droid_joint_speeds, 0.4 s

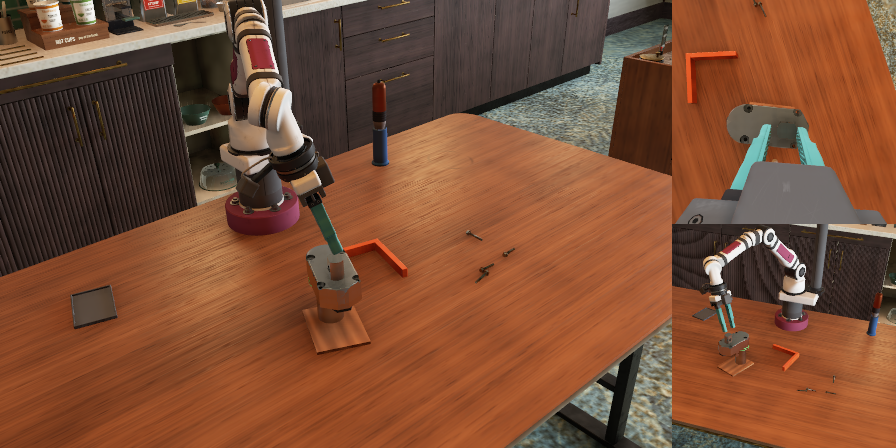R joints 26 41 68 -7 87 -125, 471 -146 204, 11 29 -95, 93 -38 -1, 33. Camera 1208 -676 737, -70 52 -49, 61 79 -5

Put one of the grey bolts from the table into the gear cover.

[-0.40, -0.10, 0.29, 0.08, -0.30, 0.22, 0.75]
